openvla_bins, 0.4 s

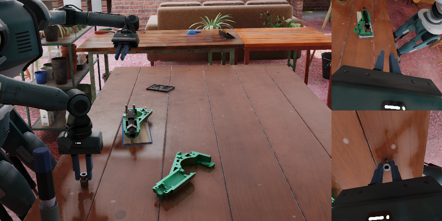R -224 176 1168, 2 94 34, -100 1 3, 21. L -198 -231 1840, -22 81 -55, -96 -7 27, 15. Base. Camera 591, -2 -94 -34

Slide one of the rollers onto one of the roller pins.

128 124 127 128 128 128 0 128 128 128 128 128 128 34 128 128 128
